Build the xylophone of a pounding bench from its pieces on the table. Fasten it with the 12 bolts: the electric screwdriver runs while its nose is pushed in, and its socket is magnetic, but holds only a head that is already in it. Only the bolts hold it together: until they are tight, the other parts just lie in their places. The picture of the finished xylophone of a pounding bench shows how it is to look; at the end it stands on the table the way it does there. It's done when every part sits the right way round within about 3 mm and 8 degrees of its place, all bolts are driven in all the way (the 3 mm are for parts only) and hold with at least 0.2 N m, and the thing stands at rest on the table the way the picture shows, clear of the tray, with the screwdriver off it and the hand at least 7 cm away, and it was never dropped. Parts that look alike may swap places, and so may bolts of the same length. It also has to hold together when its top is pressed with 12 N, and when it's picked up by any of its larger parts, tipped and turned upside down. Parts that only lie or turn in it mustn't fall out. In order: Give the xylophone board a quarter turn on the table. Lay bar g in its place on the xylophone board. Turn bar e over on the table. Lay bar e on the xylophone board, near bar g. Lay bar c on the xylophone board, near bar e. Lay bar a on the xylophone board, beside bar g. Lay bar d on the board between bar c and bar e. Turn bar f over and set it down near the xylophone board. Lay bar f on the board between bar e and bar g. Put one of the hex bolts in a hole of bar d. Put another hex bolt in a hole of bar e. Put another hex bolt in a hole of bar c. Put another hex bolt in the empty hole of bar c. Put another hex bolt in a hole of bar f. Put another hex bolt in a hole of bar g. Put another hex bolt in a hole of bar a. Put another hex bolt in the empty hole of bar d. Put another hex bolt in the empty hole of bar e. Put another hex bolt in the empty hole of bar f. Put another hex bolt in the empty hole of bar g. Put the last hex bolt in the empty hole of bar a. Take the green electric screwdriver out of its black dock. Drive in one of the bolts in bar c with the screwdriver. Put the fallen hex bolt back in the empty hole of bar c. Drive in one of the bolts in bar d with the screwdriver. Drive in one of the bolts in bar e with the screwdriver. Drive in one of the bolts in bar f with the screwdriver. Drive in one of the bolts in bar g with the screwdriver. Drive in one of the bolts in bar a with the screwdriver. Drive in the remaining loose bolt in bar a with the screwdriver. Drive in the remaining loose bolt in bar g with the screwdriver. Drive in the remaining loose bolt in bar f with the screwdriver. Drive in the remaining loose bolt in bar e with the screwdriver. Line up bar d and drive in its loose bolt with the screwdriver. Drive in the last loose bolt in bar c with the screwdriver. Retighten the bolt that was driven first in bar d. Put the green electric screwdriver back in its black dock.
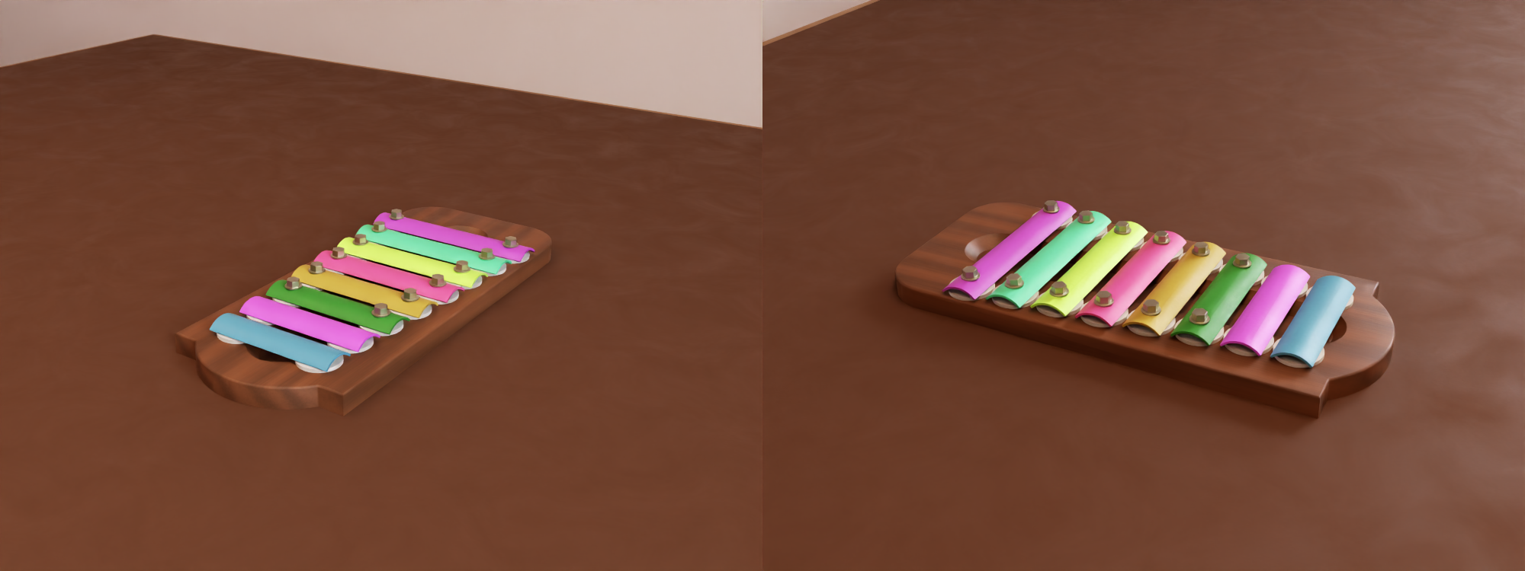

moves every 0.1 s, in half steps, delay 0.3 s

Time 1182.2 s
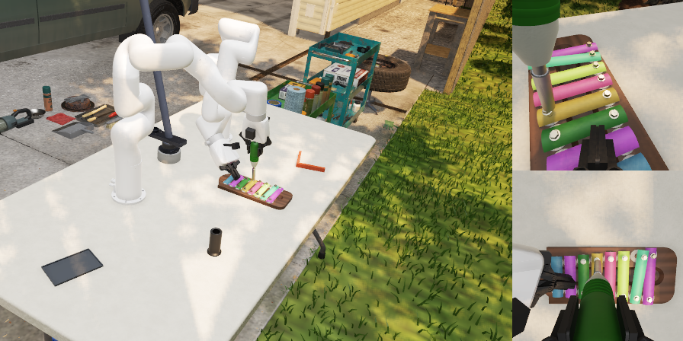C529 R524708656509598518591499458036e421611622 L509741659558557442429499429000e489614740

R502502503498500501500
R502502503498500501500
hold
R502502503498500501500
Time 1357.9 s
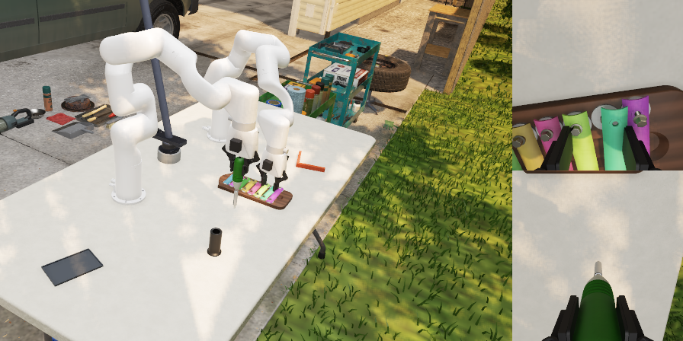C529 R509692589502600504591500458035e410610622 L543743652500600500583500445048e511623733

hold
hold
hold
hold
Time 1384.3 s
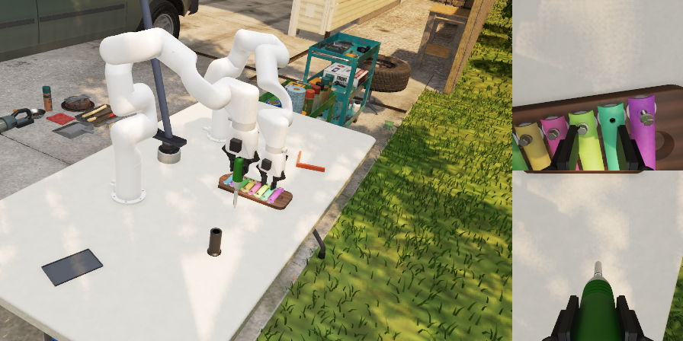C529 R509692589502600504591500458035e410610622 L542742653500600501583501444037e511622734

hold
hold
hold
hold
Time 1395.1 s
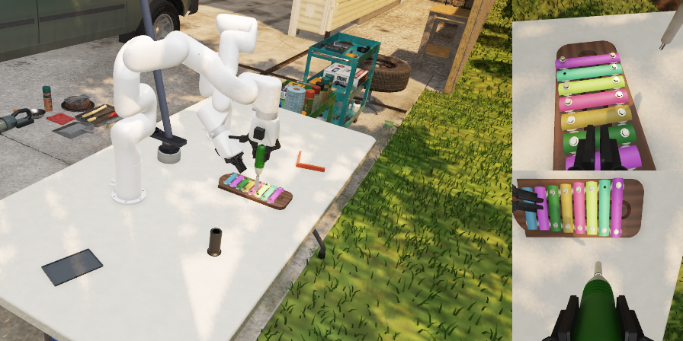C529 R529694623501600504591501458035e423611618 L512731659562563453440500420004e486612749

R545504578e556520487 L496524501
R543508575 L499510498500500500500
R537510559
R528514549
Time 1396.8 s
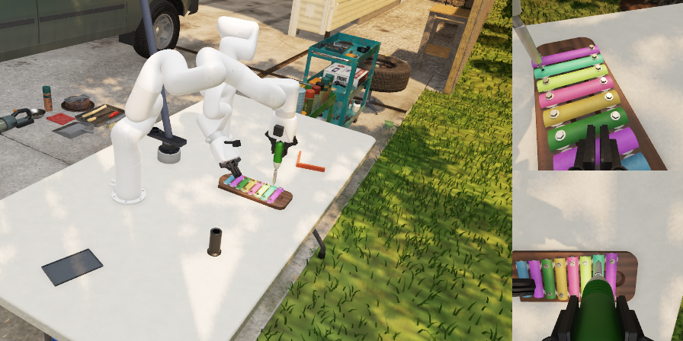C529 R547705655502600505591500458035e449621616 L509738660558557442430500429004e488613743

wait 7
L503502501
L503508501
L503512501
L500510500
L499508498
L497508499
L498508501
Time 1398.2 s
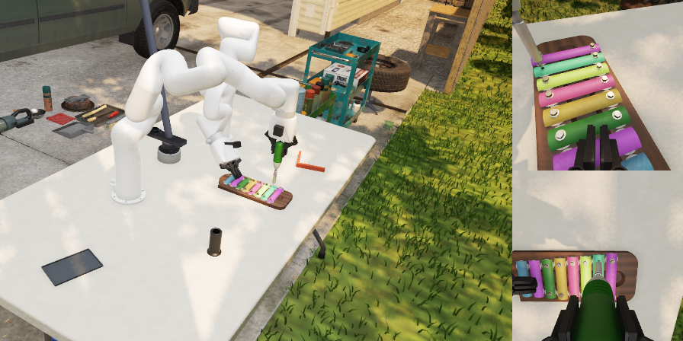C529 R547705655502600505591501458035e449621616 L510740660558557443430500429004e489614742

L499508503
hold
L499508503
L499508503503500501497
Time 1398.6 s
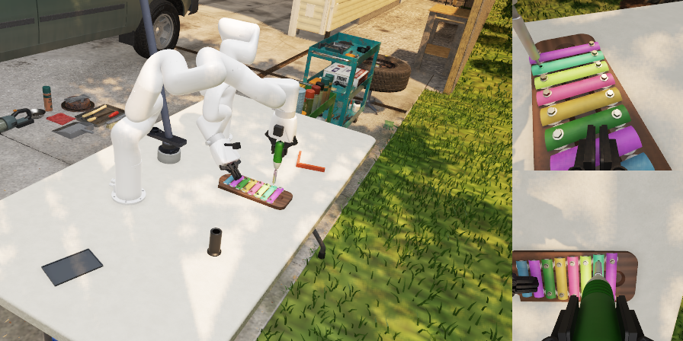C529 R547705655502600505591501458035e449621616 L510741660558557442430500429004e489614740

hold
hold
L501508504501500502504
hold
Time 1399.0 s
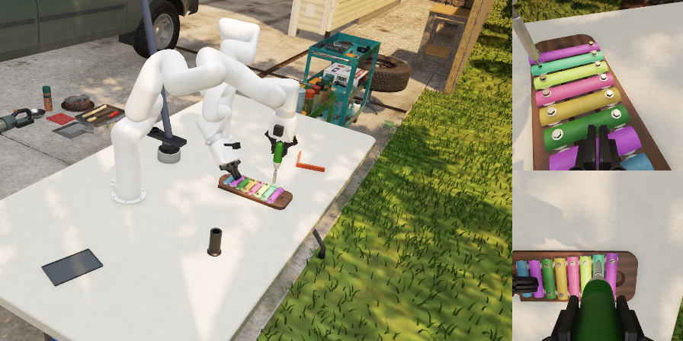C529 R547705655502600505591500458035e449621616 L510741659559557442430500429004e489614740

L502506506
hold
hold
hold
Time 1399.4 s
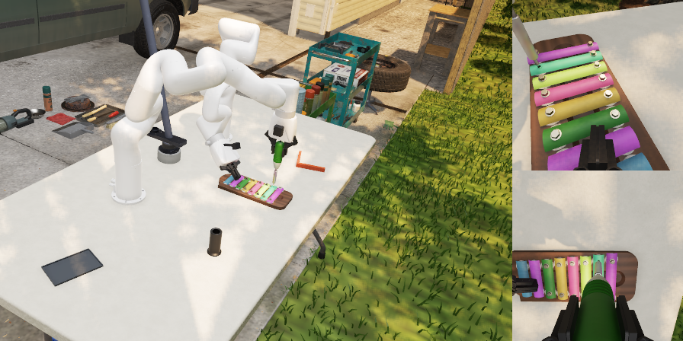C529 R547705655502600505591500458035e449621616 L509741659558557442430499429000e490614740

hold
hold
L501508504
L501510504
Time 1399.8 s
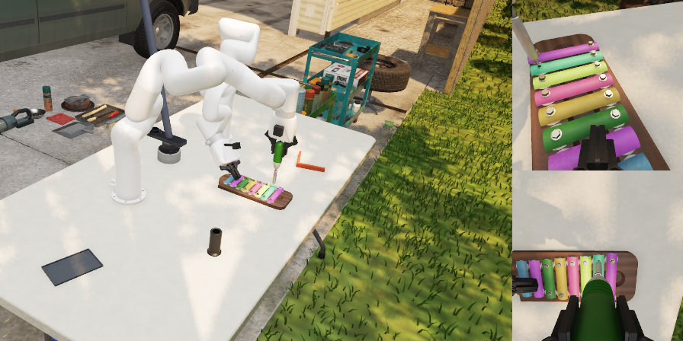C529 R547705655502600505591500458035e449621616 L509741659558557442430500429000e490614740

hold
hold
hold
hold
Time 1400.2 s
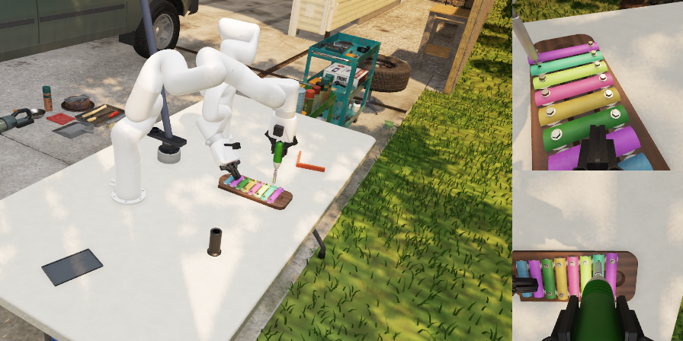C529 R547705655502600505591500458035e449621616 L509741659558557442430500429000e490614740

hold
hold
hold
hold
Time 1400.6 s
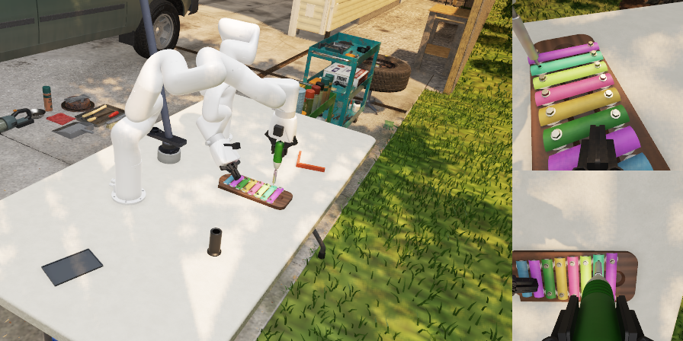C529 R547705655502600505591500458035e449621616 L509741659558557442430500429000e490614740

hold
hold
hold
hold
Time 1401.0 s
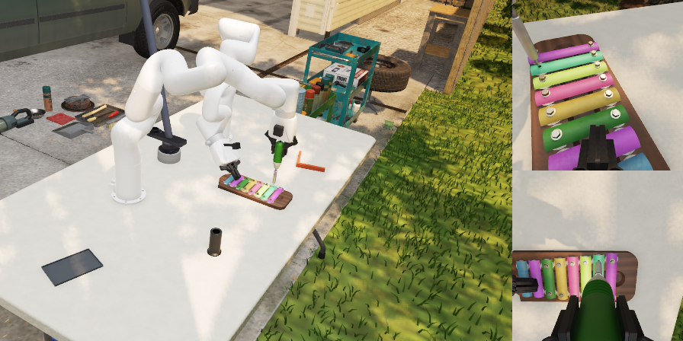C529 R547705655502600505591500458035e449621616 L509741659558557442430500429000e490614740

hold
hold
hold
hold
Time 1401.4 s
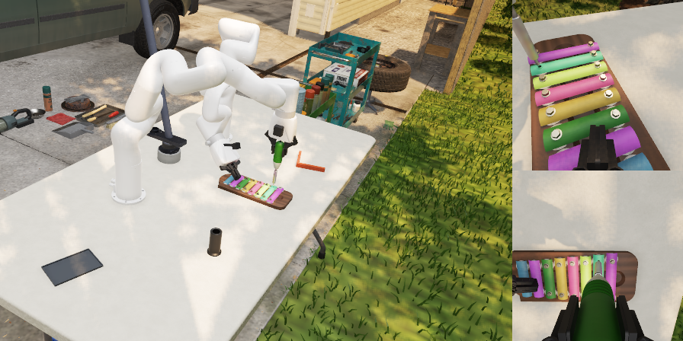C529 R547705655502600505591500458035e449621616 L509741659558557442430500429000e490614740

hold
hold
hold
hold
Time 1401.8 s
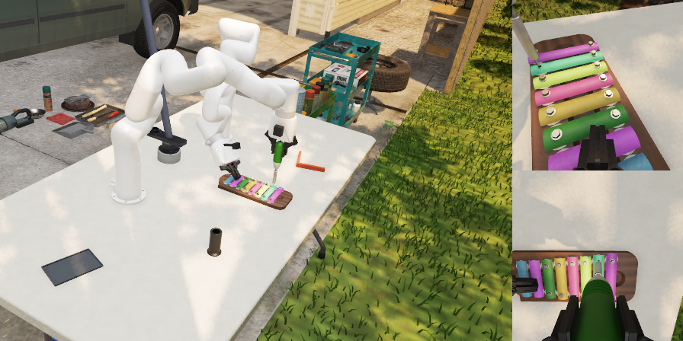C529 R547705655502600505591500458035e449621616 L509741659558557442430500429000e490614740

hold
hold
hold
hold
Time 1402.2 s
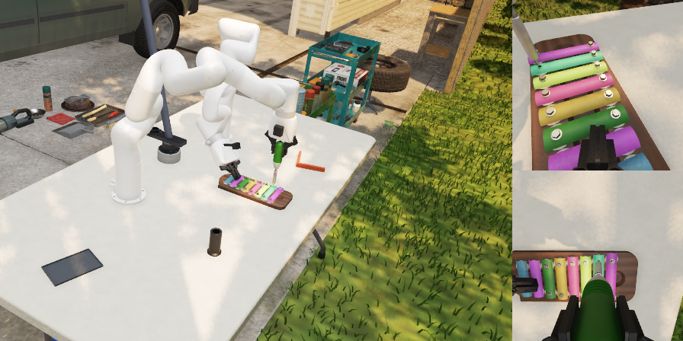C529 R547705655502600505591500458035e449621616 L509741659558557442430500429000e490614740

hold
hold
hold
hold
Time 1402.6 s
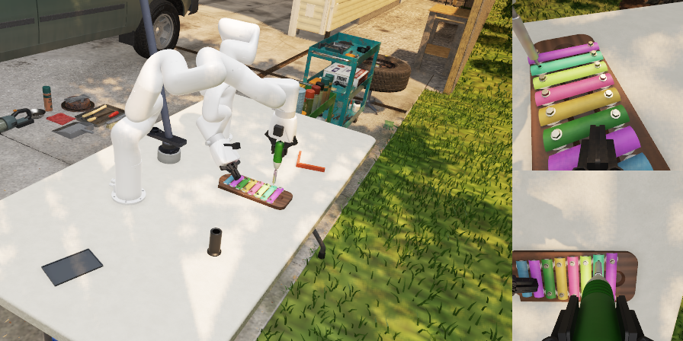C529 R547705655502600505591500458035e449621616 L509741659558557442430500429000e490614740

hold
hold
hold
hold
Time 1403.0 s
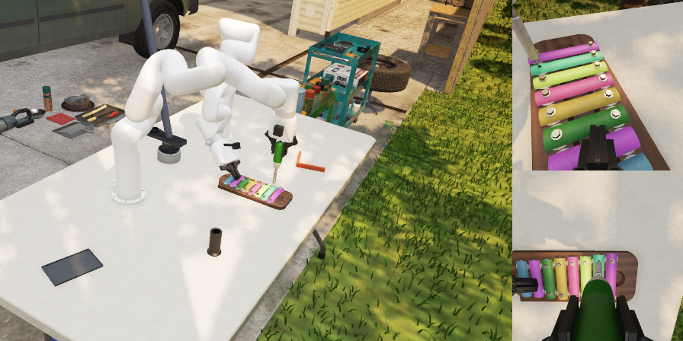C529 R547705655502600505591500458035e449621616 L509741659558557442430500429000e490614740

hold
hold
hold
hold
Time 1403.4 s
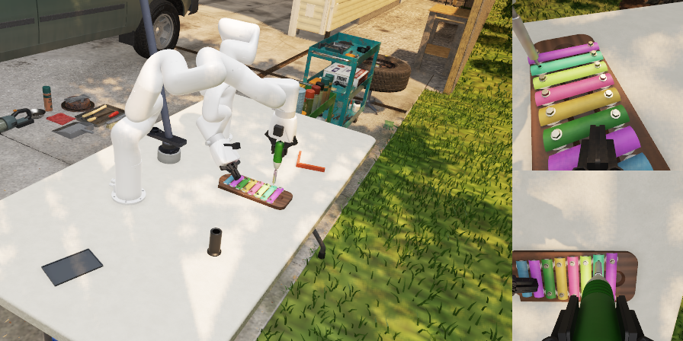C529 R547705655502600505591500458035e449621616 L509741659558557442430500429000e490614740

hold
hold
hold
hold
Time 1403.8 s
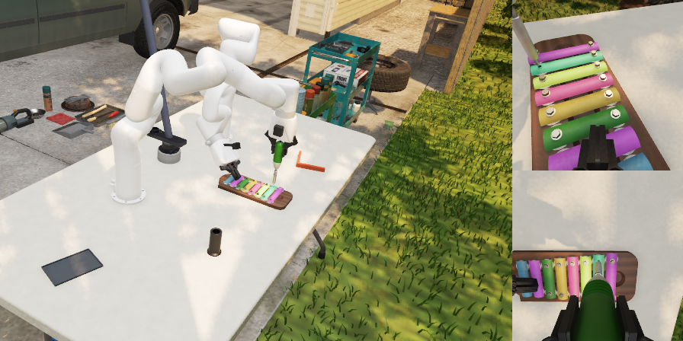C529 R547705655502600505591500458035e449621616 L509741659558557442430500429000e490614740

hold
hold
hold
hold
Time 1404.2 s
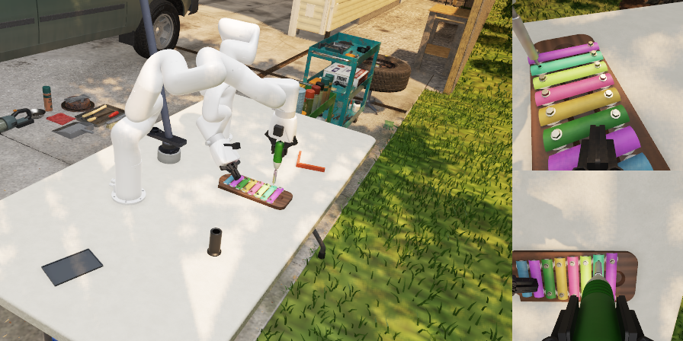C529 R547705655502600505591500458035e449621616 L509741659558557442430500429000e490614740

hold
hold
hold
hold
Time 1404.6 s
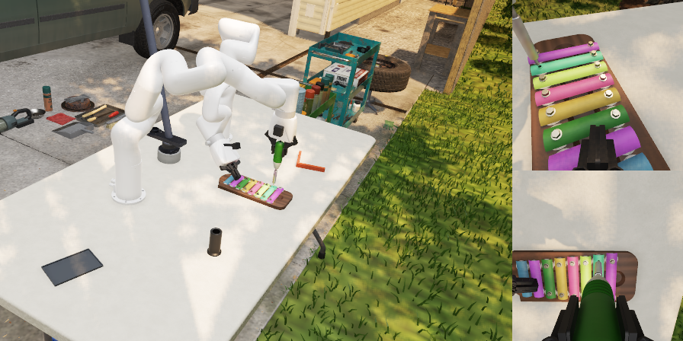C529 R547705655502600505591500458035e449621616 L509741659558557442430500429000e490614740

hold
hold
hold
hold
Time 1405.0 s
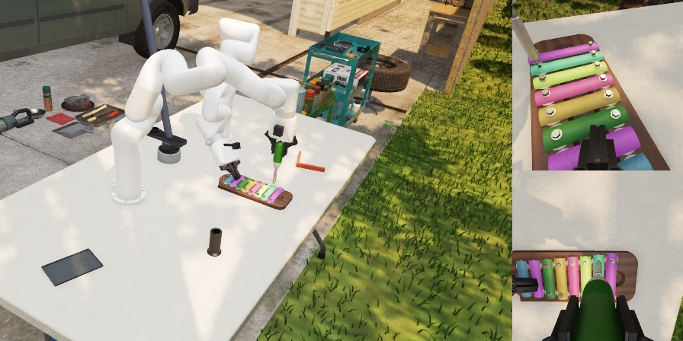C529 R547705655502600505591500458035e449621616 L509741659558557442430500429000e490614740

hold
hold
hold
hold
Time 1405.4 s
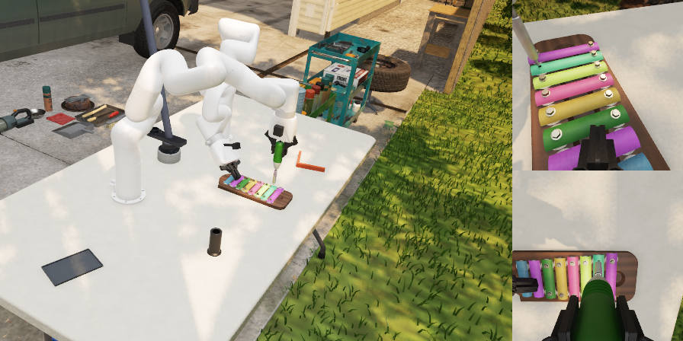C529 R547705655502600505591500458035e449621616 L509741659558557442430500429000e490614740

hold
hold
hold
hold
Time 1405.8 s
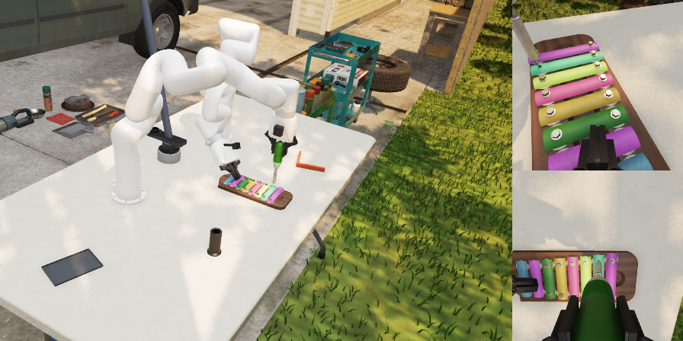C529 R547705655502600505591500458035e449621616 L509741659558557442430500429000e490614740

hold
hold
hold
hold
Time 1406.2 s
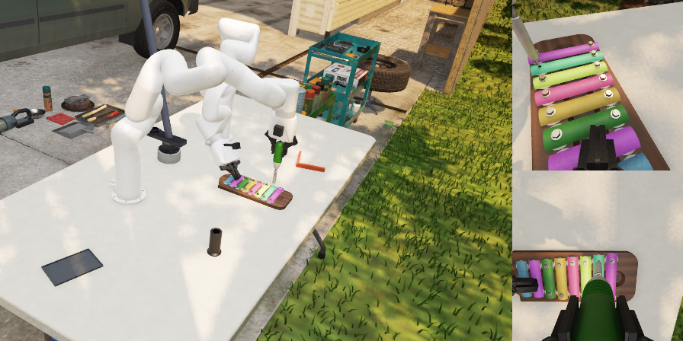C529 R547705655502600505591500458035e449621616 L509741659558557442430500429000e490614740

hold
hold
hold
hold
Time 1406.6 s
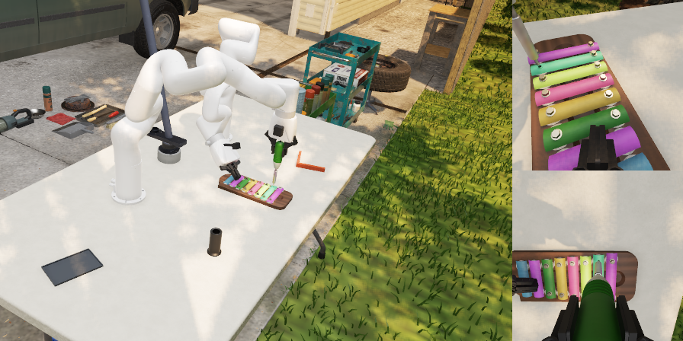C529 R547705655502600505591500458035e449621616 L509741659558557442430500429000e490614740

hold
hold
hold
hold
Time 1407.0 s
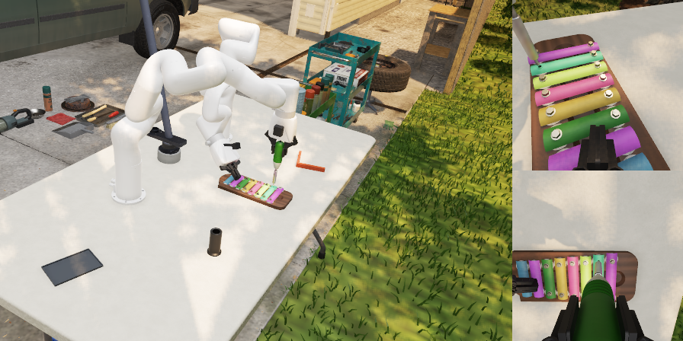C529 R547705655502600505591500458035e449621616 L509741659558557442430500429000e490614740

hold
hold
hold
hold
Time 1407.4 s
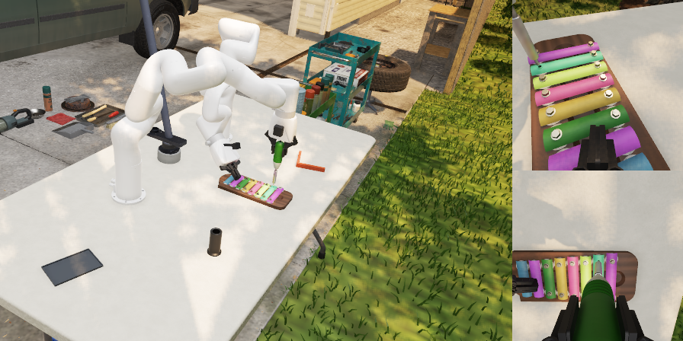C529 R547705655502600505591500458035e449621616 L509741659558557442430500429000e490614740

hold
hold
hold
hold
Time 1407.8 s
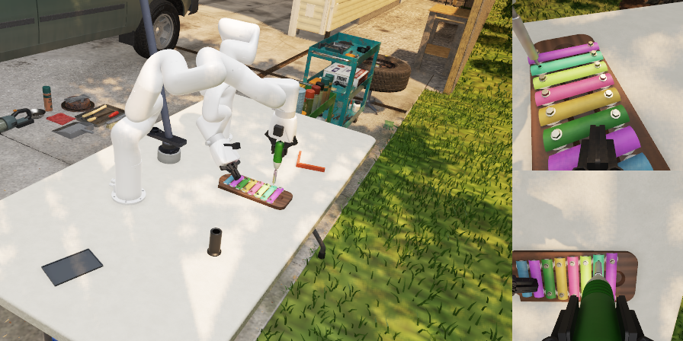C529 R547705655502600505591500458035e449621616 L509741659558557442430500429000e490614740

hold
hold
hold
hold
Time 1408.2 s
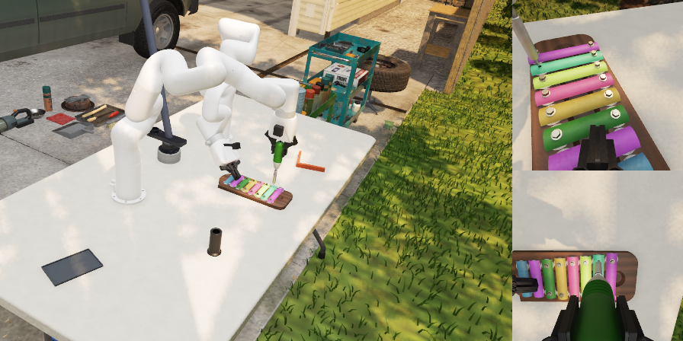C529 R547705655502600505591500458035e449621616 L509741659558557442430500429000e490614740

hold
hold
hold
hold
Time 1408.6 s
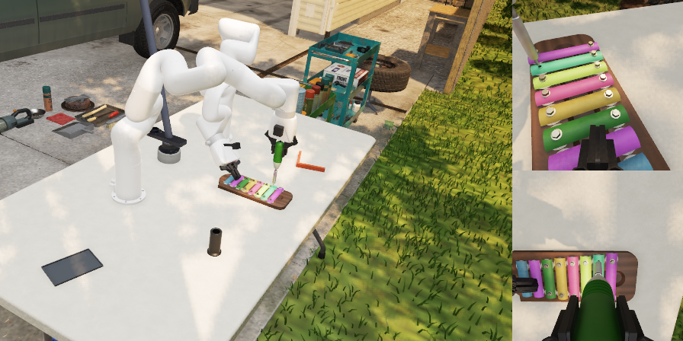C529 R547705655502600505591500458035e449621616 L509741659558557442430500429000e490614740

hold
hold
hold
hold
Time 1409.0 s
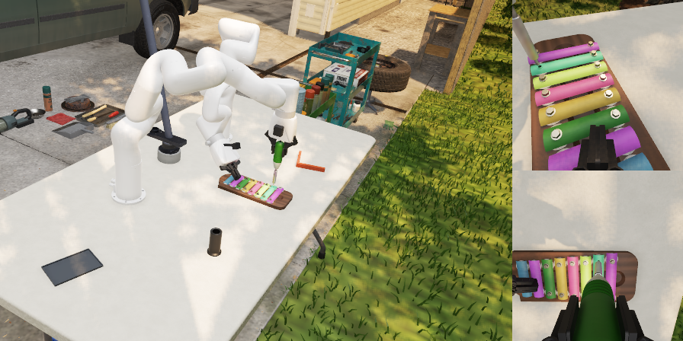C529 R547705655502600505591500458035e449621616 L509741659558557442430500429000e490614740

hold
hold
hold
hold
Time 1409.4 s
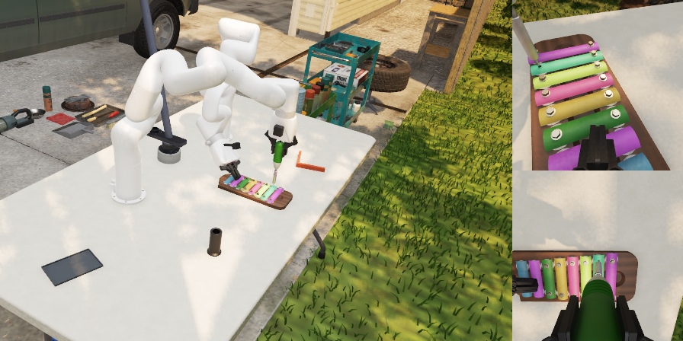C529 R547705655502600505591500458035e449621616 L509741659558557442430500429000e490614740

R502500499
hold
R502502499
R500502500
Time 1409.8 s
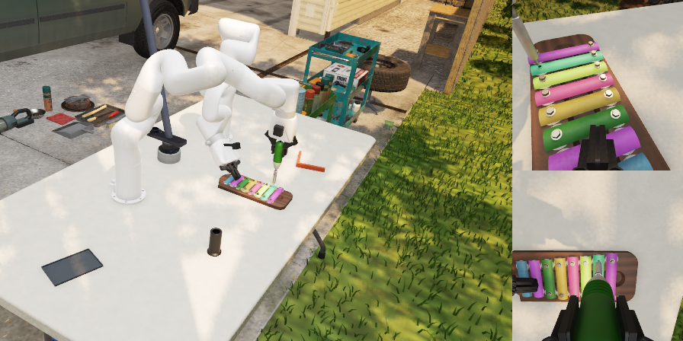C529 R547705655502600505591500458035e449621616 L509741659558557442430500429000e490614740

hold
hold
R500498500
hold
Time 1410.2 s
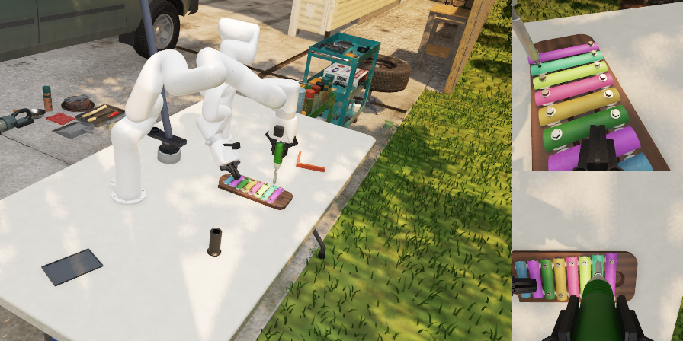C529 R548706655502600505591500458035e449621615 L509741659558557442430500429000e490614740

R500500500
hold
R500500500
R500500500
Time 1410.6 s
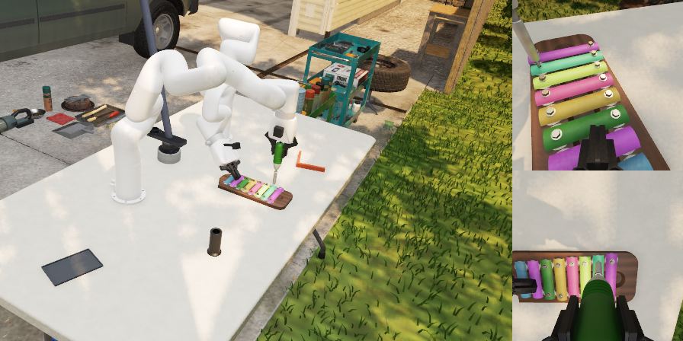C529 R547706655502600505591501458035e449621615 L509741659558557442430500429000e490614740

hold
R500500500
R500500500
hold
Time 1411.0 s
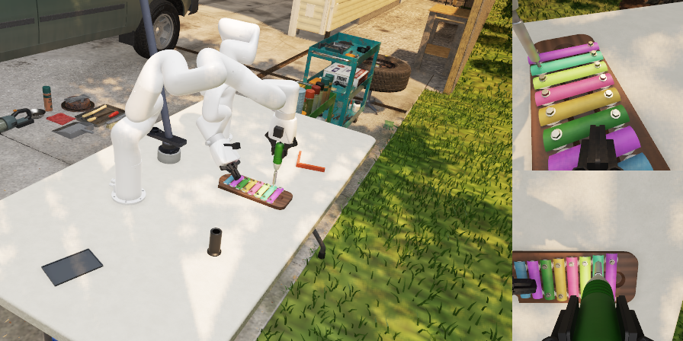C529 R547706655502600505591500458035e449621615 L509741659558557442430500429000e490614740

hold
hold
hold
hold
